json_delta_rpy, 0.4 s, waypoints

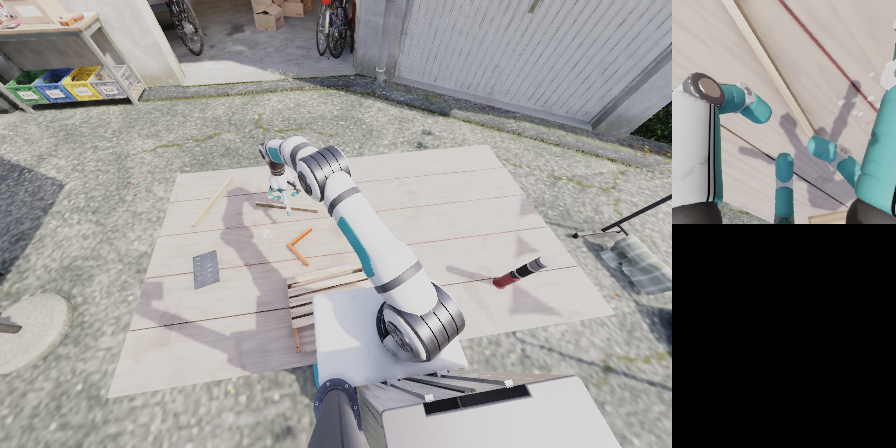R 685 310 858, -2 -2 -100, 19 98 -3, 45, tips 0 -31 133, 112 -36 129, 18 25 132, -18 25 132, -110 -35 132. Base. Head -8 58. Camera 12 179 1655, 52 -8 -85, -14 -99 0

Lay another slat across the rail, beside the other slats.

{"arm": {"position": {"x": 2.6, "y": -28.2, "z": -0.2}, "rotation": {"roll": -4.3, "pitch": 8.9, "yaw": 42.8}, "thumb": {"thumb_x": 0.0, "thumb_y": -0.4, "thumb_z": -0.8}, "index": {"index_x": -0.1, "index_y": 0.0, "index_z": 0.2}, "middle": {"middle_x": 0.0, "middle_y": 0.1, "middle_z": -0.1}, "ring": {"ring_x": 0.0, "ring_y": 0.1, "ring_z": -0.1}, "little": {"little_x": -3.4, "little_y": -1.1, "little_z": -3.5}}, "base": {"forward": 0.0, "left": 0.1, "turn_left": 0.0}, "head": {"pan": -0.1, "tilt": -0.1}}
